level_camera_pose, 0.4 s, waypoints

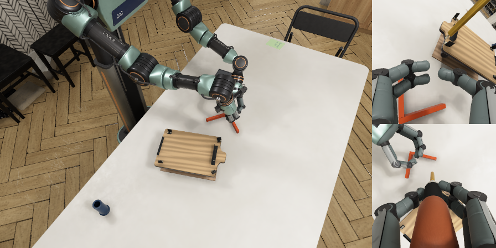R 130 822 592, 18 95 24, 57 9 -82, 18, tips 0 -22 145, 12 15 146, -12 12 146. L 162 949 687, -21 60 -77, -90 -42 -8, 11, tips 0 15 130, 12 -14 131, -12 -13 131. Base. Camera 1088, -4 83 56, 100 5 0
R533705398518595524557509418018t500500500i500500500m500500500 L541737422479560423410458492011t500500500i500500500m500500500 B500500500

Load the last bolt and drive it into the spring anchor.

R524712384500600502554501416003t500531485i500474486m500475486 L547742441482589459402483506012t500499499i500499501m500500499
